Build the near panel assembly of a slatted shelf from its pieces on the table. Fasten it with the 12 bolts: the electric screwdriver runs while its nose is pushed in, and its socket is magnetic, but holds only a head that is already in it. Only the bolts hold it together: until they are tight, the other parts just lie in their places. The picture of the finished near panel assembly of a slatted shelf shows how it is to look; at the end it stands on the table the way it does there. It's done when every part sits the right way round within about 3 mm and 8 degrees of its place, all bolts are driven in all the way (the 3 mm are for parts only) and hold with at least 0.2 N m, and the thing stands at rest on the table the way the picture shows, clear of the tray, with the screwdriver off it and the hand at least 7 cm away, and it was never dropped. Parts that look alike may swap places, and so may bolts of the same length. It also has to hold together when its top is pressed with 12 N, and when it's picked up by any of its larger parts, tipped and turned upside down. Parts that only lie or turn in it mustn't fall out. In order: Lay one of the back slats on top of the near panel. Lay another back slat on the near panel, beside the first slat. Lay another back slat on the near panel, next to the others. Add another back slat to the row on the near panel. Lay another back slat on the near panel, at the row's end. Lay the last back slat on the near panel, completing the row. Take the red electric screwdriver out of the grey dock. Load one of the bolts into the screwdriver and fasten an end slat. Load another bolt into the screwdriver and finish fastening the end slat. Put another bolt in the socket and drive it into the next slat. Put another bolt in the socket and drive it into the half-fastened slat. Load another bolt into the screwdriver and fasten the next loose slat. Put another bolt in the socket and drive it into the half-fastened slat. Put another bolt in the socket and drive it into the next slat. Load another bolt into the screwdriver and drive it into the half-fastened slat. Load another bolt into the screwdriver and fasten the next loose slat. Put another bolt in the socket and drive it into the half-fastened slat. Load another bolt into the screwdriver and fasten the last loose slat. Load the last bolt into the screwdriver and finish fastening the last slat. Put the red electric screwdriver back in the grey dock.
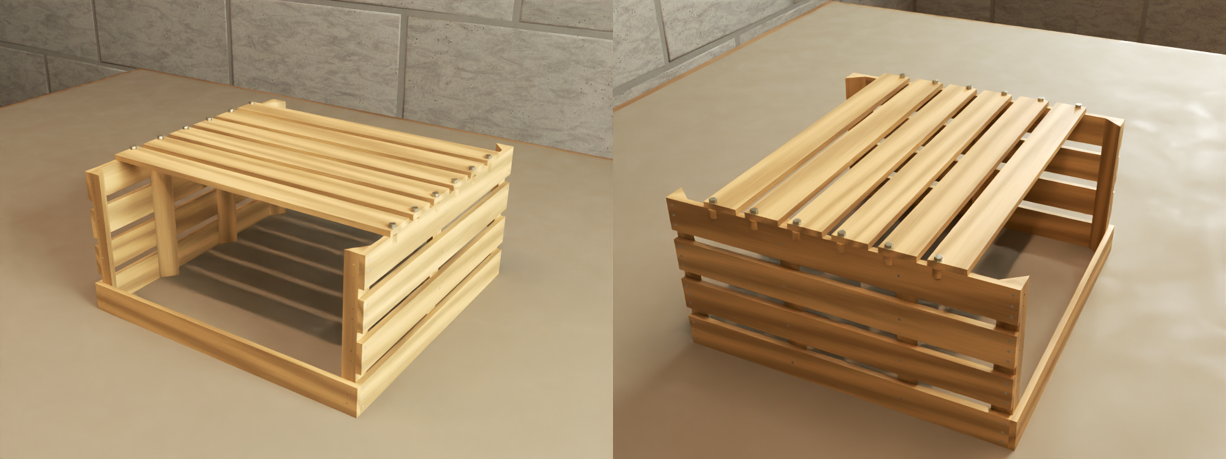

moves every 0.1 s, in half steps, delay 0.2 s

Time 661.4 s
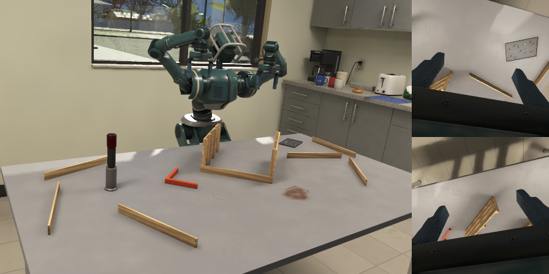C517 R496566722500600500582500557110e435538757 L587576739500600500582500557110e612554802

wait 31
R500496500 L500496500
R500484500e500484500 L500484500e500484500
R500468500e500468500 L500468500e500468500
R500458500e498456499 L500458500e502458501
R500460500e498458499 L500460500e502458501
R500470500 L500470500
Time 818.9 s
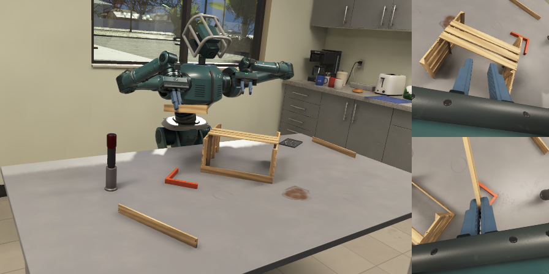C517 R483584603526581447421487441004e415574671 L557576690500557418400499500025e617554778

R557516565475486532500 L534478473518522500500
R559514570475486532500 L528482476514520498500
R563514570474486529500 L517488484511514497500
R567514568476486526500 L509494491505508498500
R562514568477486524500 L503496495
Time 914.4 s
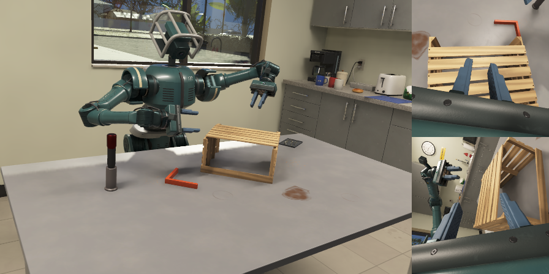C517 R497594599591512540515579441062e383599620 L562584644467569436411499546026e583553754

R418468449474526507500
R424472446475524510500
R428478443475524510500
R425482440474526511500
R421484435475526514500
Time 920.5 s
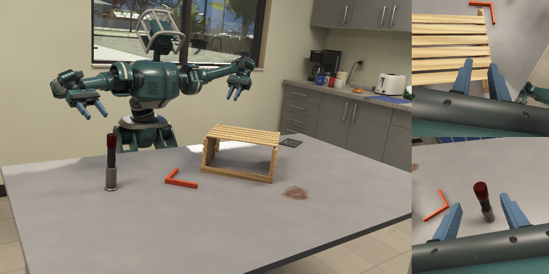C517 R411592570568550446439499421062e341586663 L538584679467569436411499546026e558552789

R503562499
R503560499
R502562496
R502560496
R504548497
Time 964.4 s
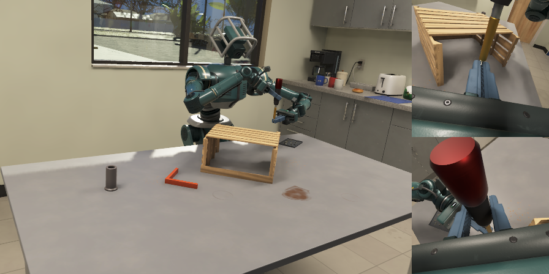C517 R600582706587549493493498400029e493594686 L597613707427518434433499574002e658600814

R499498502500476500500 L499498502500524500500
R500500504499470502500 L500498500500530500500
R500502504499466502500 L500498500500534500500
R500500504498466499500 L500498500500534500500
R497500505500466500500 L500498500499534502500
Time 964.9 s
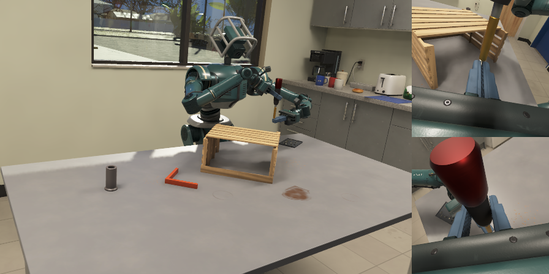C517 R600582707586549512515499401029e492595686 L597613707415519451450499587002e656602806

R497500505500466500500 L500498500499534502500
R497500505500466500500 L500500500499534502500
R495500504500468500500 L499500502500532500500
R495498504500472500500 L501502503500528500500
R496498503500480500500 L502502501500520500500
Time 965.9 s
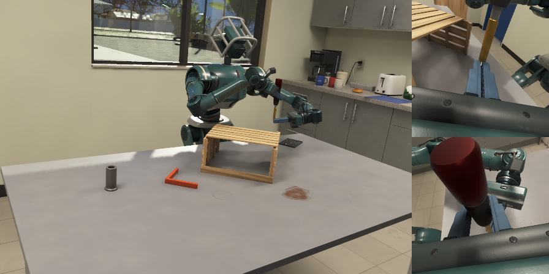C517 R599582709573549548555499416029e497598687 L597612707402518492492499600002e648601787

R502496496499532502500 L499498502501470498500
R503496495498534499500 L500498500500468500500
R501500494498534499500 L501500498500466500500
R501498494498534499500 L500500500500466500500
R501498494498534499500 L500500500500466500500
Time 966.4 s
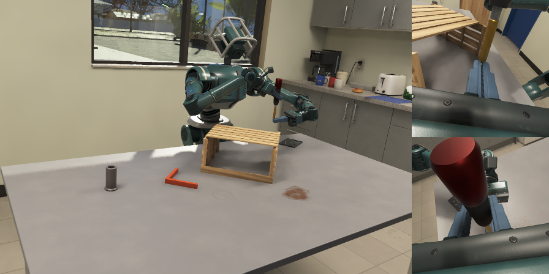C517 R600582708583549527532499405029e492596686 L597612707407518468467499594002e655602801

R501500494498534499500 L500500500500466500500
R501498494498532499500 L500498500500470500500
R500498496498528499500 L499498502500474500500
R498500495498520499500 L500500500500480500500
R500500496498512499500 L500498500500488500500
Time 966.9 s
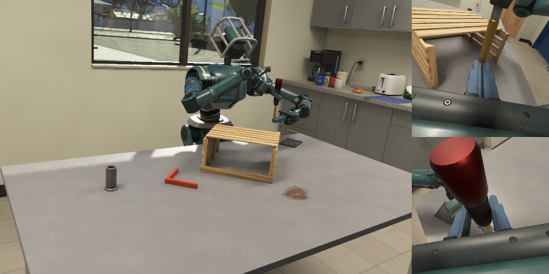C517 R600582707587549501502499400029e492593686 L597612707421518441440499580001e658601812

R499500497498506499500 L500498500500494500500
hold
hold
hold
hold
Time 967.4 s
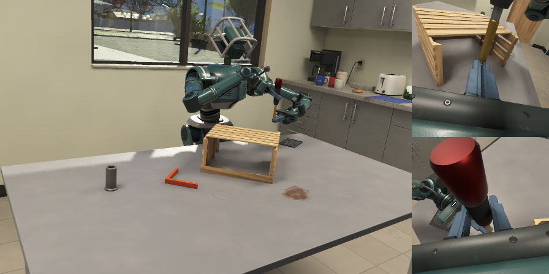C517 R600582706587549494494499400029e492593686 L597612707427518434433499574002e659600814

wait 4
L500500500500502500514
L500500500500502500506
L499500502
R500498500500500500500 L501502503
hold
hold
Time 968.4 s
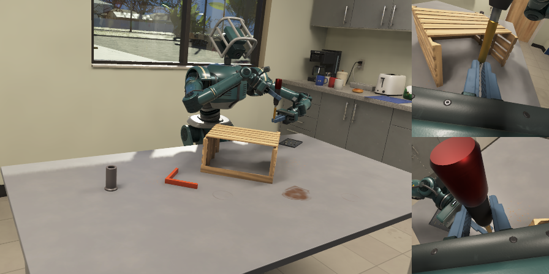C517 R600582706587549494494498400029e492593686 L597612707426518435434499575005e659600814

hold
L500504500
L498506499
L499512497
L501518498
L502518501
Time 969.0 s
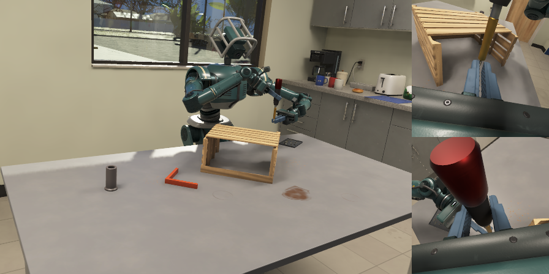C517 R600582706587549494494498400029e492593686 L597613707426518435434499575005e658601814

L502512501
L500508500
hold
hold
hold
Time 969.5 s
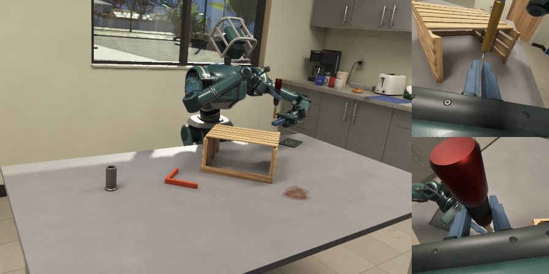C517 R600582706587549494494498400029e492593686 L597617707426518435434499575005e658603814

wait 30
R499496502
R497492501502500501500
R492482498502498501500
R481474493500494500500
R467468485498490499500
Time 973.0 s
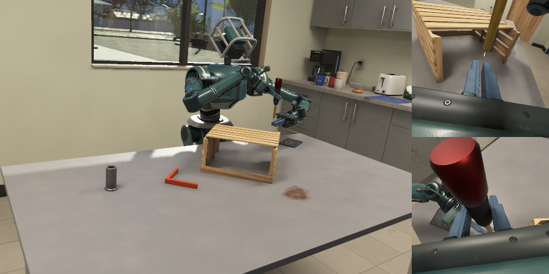C517 R599580706587549495494499400029e492592686 L597617707426518435434499575005e658603814

R454466481500486500500
R440462476500482500500
R433464473501482498500
R432472470501484498500
R430478469500484500500
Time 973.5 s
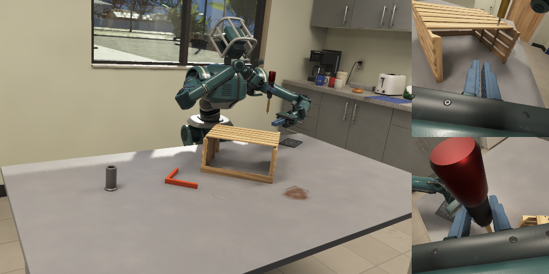C517 R586571700587549506508499400029e480590686 L597617707426518435434499575005e658603814

R426484465500482500500
R424488464500482500500
R425492462500484500500
R425496462500484500500
R423502461500484500500
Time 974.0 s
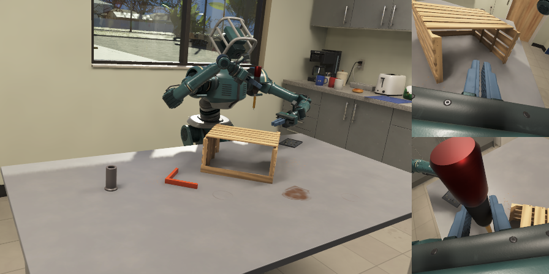C517 R567567691585548519523498403029e465591690 L597617707426518435434499575005e658603814

R422506463500482500500
R424510464502482501500
R426516465502484501500
R423524465502482501500
R423528470500482500500
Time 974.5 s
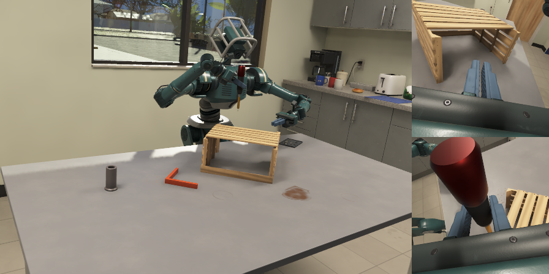C517 R546569681582548532538499407029e454592695 L597617707426518435434499575005e658603814

R431530472499482502500
R444530478499484502500
R459528484502486501500
R472524488502490501500
R488514494
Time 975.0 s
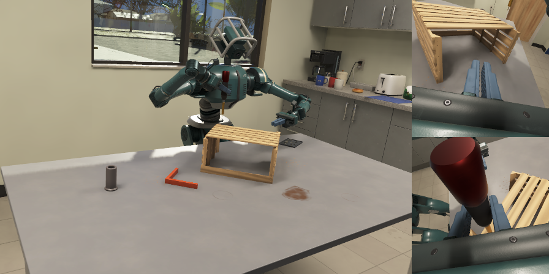C517 R530576674576548544551498414029e449593698 L597617707426518435434499575005e658603814

R496506498
hold
hold
hold
hold
hold
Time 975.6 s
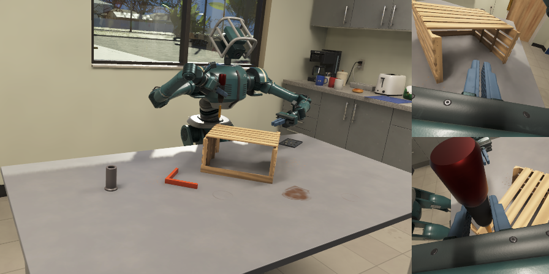C517 R528578673575548546553499415029e449594698 L597617707426518435434499575005e658603814

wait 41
R499500502 L498500499
R498504508 L495500497
R497510519 L488496492501500498500
R494520533 L477490484502502496500
R491526540 L465486476503504495500
R489524535 L456480467505506496500
R492520525 L448476460505506496500e491460435
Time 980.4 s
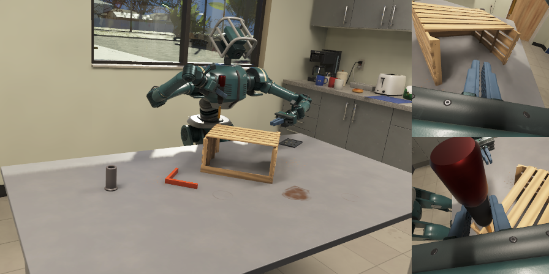C517 R527582678575548546553499415029e442593703 L593615704426520436435499576005e657601809

R495516513 L439474456505506494500
R496510507 L437472452504506493500
L434470449504506493500
R500502500 L434472449505506494500
R499502497 L435478451505504494500
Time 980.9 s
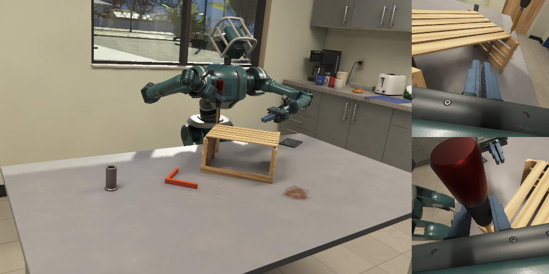C517 R526586683575548546553499415029e437591707 L578609692423527442439499579005e652590789

R499504497 L438486455504504493500
L442494455503506495500
L446506457503506495500
L450518461504506493500
L456524468504504493500
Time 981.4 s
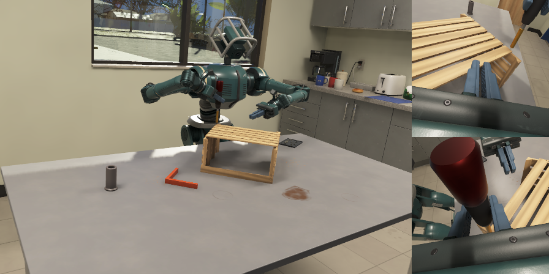C517 R526587683575548546553499415029e437591707 L561605679422533447444499583005e640584771

L468526479502502496500
L481522488501502498500
L492514494
hold
hold
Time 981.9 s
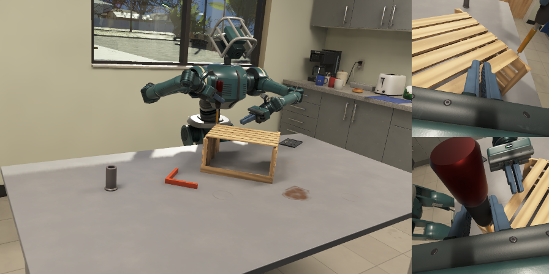C517 R526587683575548546553499415029e437591707 L552611673422538451447499585005e632586765

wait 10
R500500500
hold
R499502502
R499504502
R499502502
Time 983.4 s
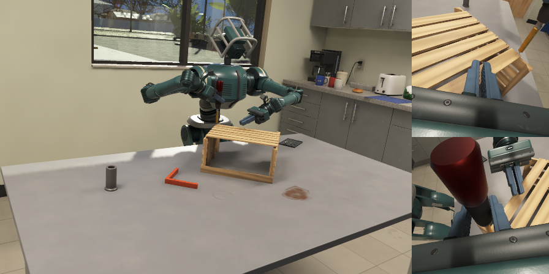C517 R526588683575548546553499415029e437591707 L552611673422538451447499585005e632586765

R499502502
R499502502
R499504502
R500506500
hold
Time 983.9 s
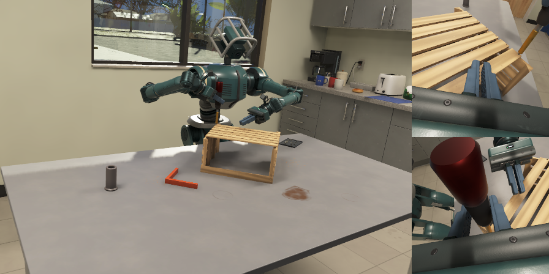C517 R526588683575548546553498415029e436590708 L552611673422538451447499585005e632586765

R499508497
R498508499
hold
R500506500
hold
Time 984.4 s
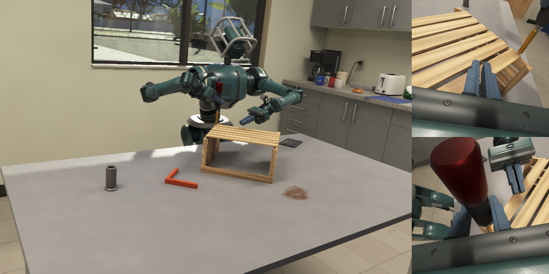C517 R525589683575547546553498415029e436590708 L552611673422538451447499585005e632586765

L500500500
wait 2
R500506500
hold
R500508500
hold
R499508497
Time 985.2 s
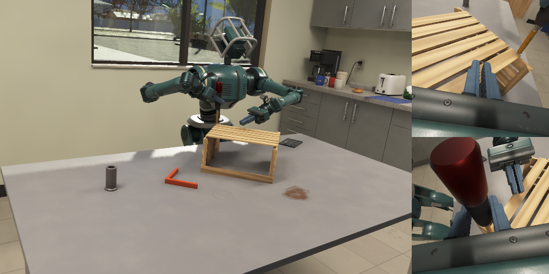C517 R526589683575547546553498415029e436590708 L552611673422538451447499585005e632586765

hold
R498508499
hold
R500508500
hold
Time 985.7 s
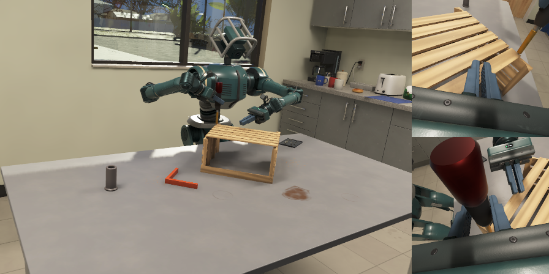C517 R525589683575547546553498415029e436591708 L552611673422538451447499585005e632586765

hold
R499508497
hold
hold
R499508497
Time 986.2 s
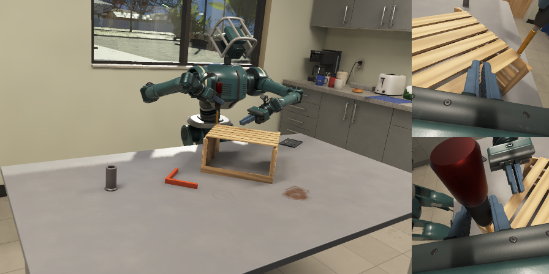C517 R525589683575547546553499415029e436591708 L552611673422538451447499585005e632586765

hold
hold
R501508498
hold
hold
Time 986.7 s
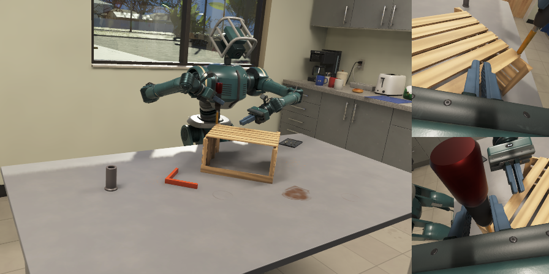C517 R526589683575547546553499415029e436591708 L552611673422538451447499585005e632586765

hold
R499506497
hold
hold
R501508498
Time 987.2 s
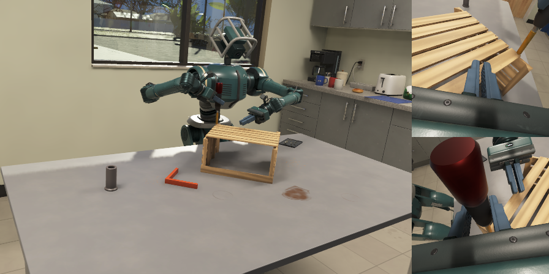C517 R526589683575547546553499415029e436591708 L552611673422538451447499585005e632586765

hold
R499508497
hold
hold
hold
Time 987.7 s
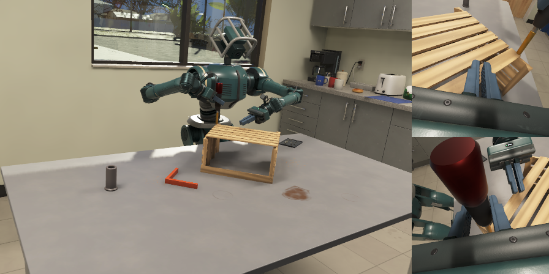C517 R526590683575547547553499415029e436591708 L552611673422538451447499585005e632586765

L501502498
L501504498
L500506500
L500508500
R498508499 L500510500
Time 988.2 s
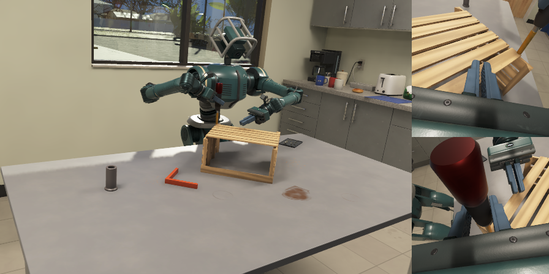C517 R526590683575547547553499415029e436591708 L552611673422538451447499585005e632586765

L498510499
L498510499
R501508498 L501510498
L501508498
R498506499
